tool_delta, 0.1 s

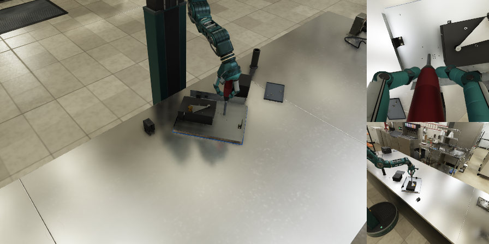R 190 781 995, 3 100 -1, -58 2 82, 28, tips 0 -23 152, 20 12 151, -19 11 152. Base. Camera 932, 0 69 72, 100 0 0

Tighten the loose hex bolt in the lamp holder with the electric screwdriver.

R500501504500500500485t502526486i465488479m531493483 B500500500
